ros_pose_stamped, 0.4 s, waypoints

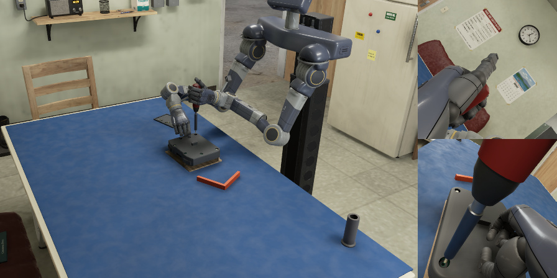R 522 -63 829, -12 25 -96, 25 94 22, 4, tips 17 33 106, 18 61 108, 6 44 74, -10 40 66, -21 39 59. L 500 -132 1050, 74 -62 28, -58 -79 -21, 0, tips 69 -94 79, 21 -47 90, 5 -36 80, -11 -30 66, -27 -39 72. Base. Camera 1361 1496 1728, -46 -76 -45, -86 51 2
right_pose: {position: {x: 0.5222, y: -0.0633, z: 0.8292}, orientation: {x: -0.119, y: -0.983, z: -0.119, w: 0.075}}
right_gripper: {position: 0.0039}
right_thumb: {thumb_x: 0.0173, thumb_y: 0.0335, thumb_z: 0.1059}
right_index: {index_x: 0.0180, index_y: 0.0608, index_z: 0.1076}
right_middle: {middle_x: 0.0063, middle_y: 0.0439, middle_z: 0.0741}
right_ring: {ring_x: -0.0098, ring_y: 0.0402, ring_z: 0.0659}
right_little: {little_x: -0.0213, little_y: 0.0391, little_z: 0.0595}
left_pose: {position: {x: 0.4997, y: -0.1320, z: 1.0498}, orientation: {x: 0.540, y: -0.266, z: 0.775, w: 0.192}}
left_gripper: {position: 0.0000}
left_thumb: {thumb_x: 0.0686, thumb_y: -0.0938, thumb_z: 0.0790}
left_index: {index_x: 0.0215, index_y: -0.0466, index_z: 0.0897}
left_middle: {middle_x: 0.0052, middle_y: -0.0356, middle_z: 0.0796}
left_ring: {ring_x: -0.0106, ring_y: -0.0299, ring_z: 0.0659}
left_little: {little_x: -0.0274, little_y: -0.0388, little_z: 0.0724}
base: {forward: 0.0000, left: 0.0000, turn_left: 0.000}

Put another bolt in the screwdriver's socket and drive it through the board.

right_pose: {position: {x: 0.5220, y: -0.0633, z: 0.8292}, orientation: {x: -0.119, y: -0.983, z: -0.119, w: 0.075}}
right_gripper: {position: 0.0038}
right_thumb: {thumb_x: 0.0169, thumb_y: 0.0328, thumb_z: 0.1059}
right_index: {index_x: 0.0178, index_y: 0.0606, index_z: 0.1076}
right_middle: {middle_x: 0.0062, middle_y: 0.0440, middle_z: 0.0743}
right_ring: {ring_x: -0.0098, ring_y: 0.0402, ring_z: 0.0660}
right_little: {little_x: -0.0208, little_y: 0.0392, little_z: 0.0590}
left_pose: {position: {x: 0.4982, y: -0.1327, z: 1.0417}, orientation: {x: 0.541, y: -0.267, z: 0.774, w: 0.191}}
left_gripper: {position: 0.0002}
left_thumb: {thumb_x: 0.0648, thumb_y: -0.0952, thumb_z: 0.0796}
left_index: {index_x: 0.0215, index_y: -0.0450, index_z: 0.0851}
left_middle: {middle_x: 0.0052, middle_y: -0.0370, middle_z: 0.0737}
left_ring: {ring_x: -0.0112, ring_y: -0.0316, ring_z: 0.0619}
left_little: {little_x: -0.0275, little_y: -0.0394, little_z: 0.0704}
base: {forward: -0.0002, left: 0.0002, turn_left: 0.000}
